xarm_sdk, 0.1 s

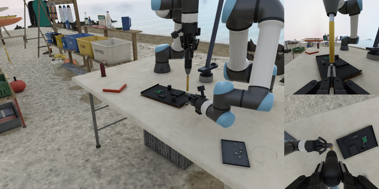R 451 207 331, 0 0 -100, -26 -97 0, 36. L 455 222 97, -25 -97 0, -97 25 0, 3. Camera 1263 898 590, -54 -73 -41, -79 61 -6
right.set_servo_cartesian([450.9, 207.0, 330.7, 179.9, -0.1, -15.0])
right.set_gripper_position(359)
left.set_servo_cartesian([455.5, 222.5, 97.4, -136.2, -89.8, -148.5])
left.set_gripper_position(26)

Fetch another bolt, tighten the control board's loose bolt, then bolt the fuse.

right.set_servo_cartesian([451.9, 205.8, 326.9, 179.8, -0.1, -15.0])
right.set_gripper_position(206)
left.set_servo_cartesian([455.5, 222.5, 97.5, -137.6, -89.8, -147.1])
left.set_gripper_position(33)
